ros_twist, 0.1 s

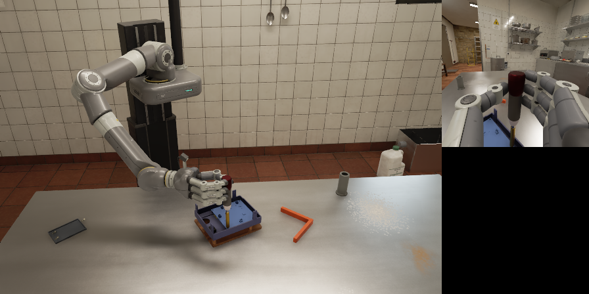R 717 -76 219, 78 63 6, 63 -78 1, 27, tips 0 -24 175, 30 26 178, 0 26 178, -30 23 177. Base. Camera 1544 -600 883, -75 47 -47, 53 84 -2

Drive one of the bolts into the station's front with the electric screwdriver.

twist: {linear: {x: 0.001, y: 0.005, z: -0.015}, angular: {x: 0.00, y: 0.00, z: 0.00}}
gripper: {position: 0.013}
thumb: {thumb_x: 0.000, thumb_y: 0.000, thumb_z: 0.000}
index: {index_x: 0.000, index_y: 0.000, index_z: 0.000}
middle: {middle_x: 0.000, middle_y: 0.000, middle_z: 0.000}
ring: {ring_x: 0.000, ring_y: 0.000, ring_z: 0.000}
cmd_vel: {linear: {x: 0.000, y: 0.000}, angular: {z: 0.00}}
